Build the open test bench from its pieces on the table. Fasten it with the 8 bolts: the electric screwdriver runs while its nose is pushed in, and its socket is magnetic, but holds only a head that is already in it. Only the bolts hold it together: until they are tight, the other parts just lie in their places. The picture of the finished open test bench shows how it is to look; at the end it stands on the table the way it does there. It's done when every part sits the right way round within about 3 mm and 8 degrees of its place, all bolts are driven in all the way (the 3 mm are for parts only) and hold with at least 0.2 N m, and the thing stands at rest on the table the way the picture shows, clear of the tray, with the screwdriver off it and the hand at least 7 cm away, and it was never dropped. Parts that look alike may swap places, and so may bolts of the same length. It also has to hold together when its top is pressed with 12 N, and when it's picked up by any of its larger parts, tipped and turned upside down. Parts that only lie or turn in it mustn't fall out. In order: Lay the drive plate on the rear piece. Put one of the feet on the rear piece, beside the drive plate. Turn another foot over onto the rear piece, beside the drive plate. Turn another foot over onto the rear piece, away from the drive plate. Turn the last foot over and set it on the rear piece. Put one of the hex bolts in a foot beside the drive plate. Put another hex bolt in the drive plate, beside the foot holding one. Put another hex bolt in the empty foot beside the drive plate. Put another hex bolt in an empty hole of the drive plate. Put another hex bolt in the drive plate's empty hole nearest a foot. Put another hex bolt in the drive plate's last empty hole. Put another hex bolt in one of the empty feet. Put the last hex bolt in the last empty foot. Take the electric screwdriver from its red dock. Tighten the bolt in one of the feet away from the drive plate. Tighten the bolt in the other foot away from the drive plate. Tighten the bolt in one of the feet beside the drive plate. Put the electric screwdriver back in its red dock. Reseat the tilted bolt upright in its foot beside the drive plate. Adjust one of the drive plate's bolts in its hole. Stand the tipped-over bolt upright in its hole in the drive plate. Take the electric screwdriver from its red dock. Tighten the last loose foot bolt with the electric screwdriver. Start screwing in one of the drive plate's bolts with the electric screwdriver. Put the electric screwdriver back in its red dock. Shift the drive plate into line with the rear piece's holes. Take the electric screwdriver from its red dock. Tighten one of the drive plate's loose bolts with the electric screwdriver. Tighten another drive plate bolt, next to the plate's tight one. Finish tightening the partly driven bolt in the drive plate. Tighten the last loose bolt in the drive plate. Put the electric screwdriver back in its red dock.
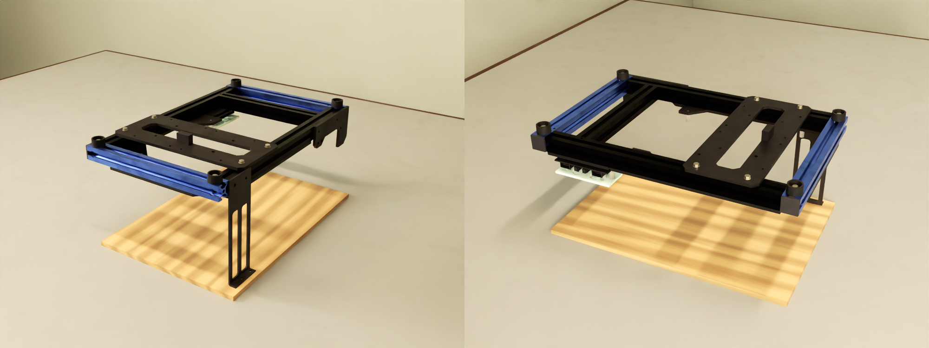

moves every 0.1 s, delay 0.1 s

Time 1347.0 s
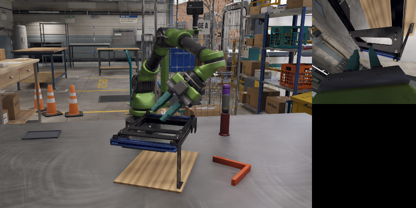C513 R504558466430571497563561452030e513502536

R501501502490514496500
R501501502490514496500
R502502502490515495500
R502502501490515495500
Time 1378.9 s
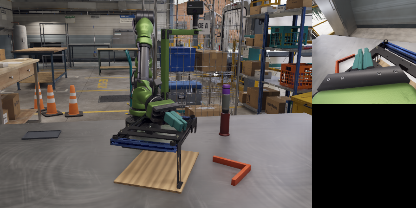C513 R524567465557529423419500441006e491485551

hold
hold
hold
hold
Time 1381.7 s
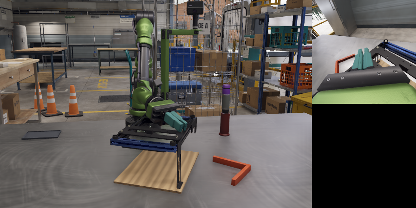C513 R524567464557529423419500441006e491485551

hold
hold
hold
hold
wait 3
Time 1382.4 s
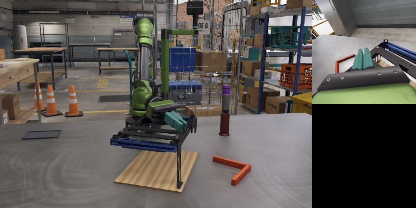C513 R524567464557529423419500441006e491485551

hold
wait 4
R500500500500500500515
R500500500500500500509
hold
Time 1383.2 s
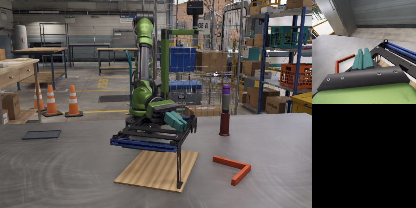C513 R524567464557529423419500441006e491485551

hold
hold
hold
hold
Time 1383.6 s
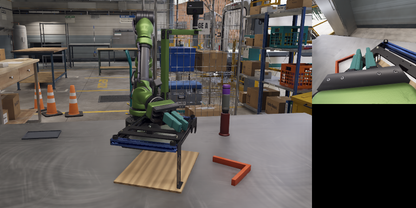C513 R524567464557529423419500441015e491485551

R500496501
R500490501
R505487507500496500500
R513489516500491501540
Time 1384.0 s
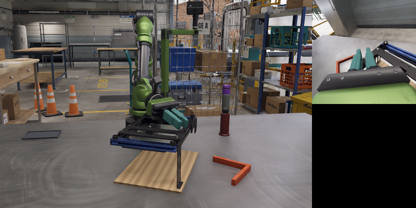C513 R524564465557529423420500440015e491484553

R520494524500487501540
R525499530500484501540
R525502533500482502540
R524503535500482502540
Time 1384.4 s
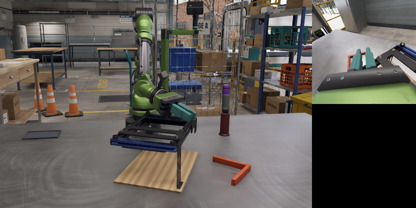C513 R533563477571530437434499425018e490482558

R524503536501482502537
R525502536501482503500
R524503537500482503500
R523505537500482502500
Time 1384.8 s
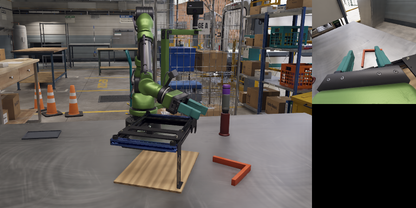C513 R544564493585534458457497410062e491481561

R521505537501482503500
R518504538501482503500
R518503538501482503500
R518504537500482504500
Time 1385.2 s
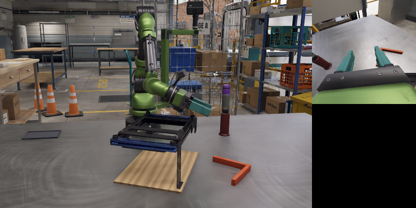C513 R552566510591538483483497401062e492480563

R516504537500483504500
R515504538500483504500
R515504538500482504500
R516504538500482504500
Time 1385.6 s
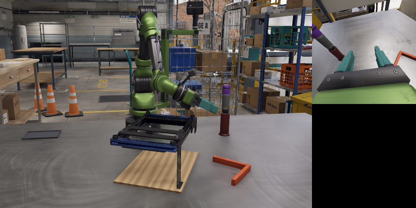C513 R559567527590544507510496401062e493479565

R515504537500483505500
R513504537500483505500
R512504538500483505500
R511503538499483506500
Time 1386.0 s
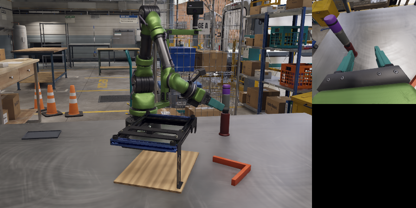C513 R566569544581550530536498407062e495479567

R509503534499485505500
R507503527499487504500
R505504520499490503500
R503504514500494502500
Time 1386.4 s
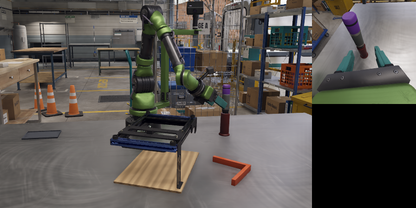C513 R569571557569556546556499417062e498479570

R502505508500497501500
R501505504500498501500
R501504502
hold
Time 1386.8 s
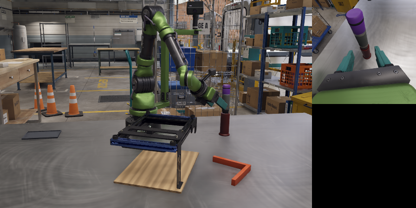C513 R570573561565558549560500420062e499479569

hold
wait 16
R502500501
R505500503
R508500506
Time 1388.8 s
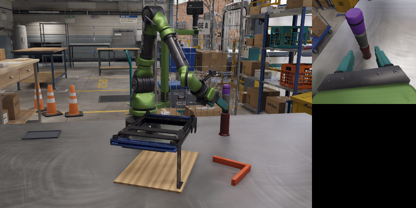C513 R571573561566558549560500420062e499479568

R512501508
R514500510
R515499512
R513499511
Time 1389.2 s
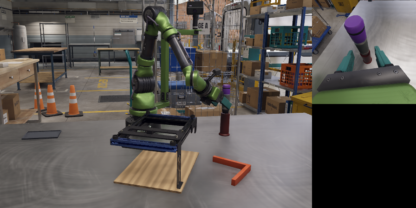C513 R576573565565558549560500420062e501480568

R510500507
R507500504
R504500503
R502500502
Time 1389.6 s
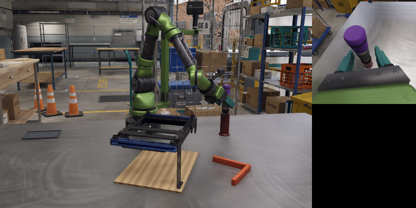C513 R580573568565558549560500420062e503480569

hold
hold
R500500500500500500460
R500500500500500500460
R500500500500500500460
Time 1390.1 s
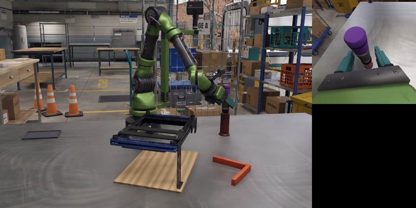C513 R580573568566558549560500420059e503480569

R500500500500500500460
R500500500500500500462
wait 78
R500499500
R500495500
R500490499
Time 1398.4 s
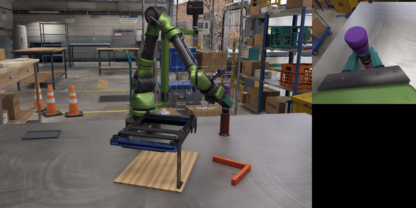C513 R580573569565558549560500420036e503480569

R499483499
R499477499
R500471499
R500466500
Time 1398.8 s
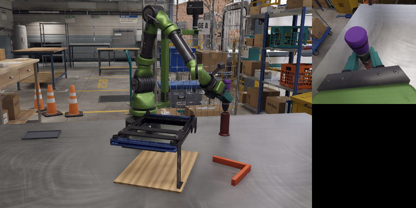C513 R580566568565558549560500420036e499478574

R500462500
R500460500
R501461500
R501465501
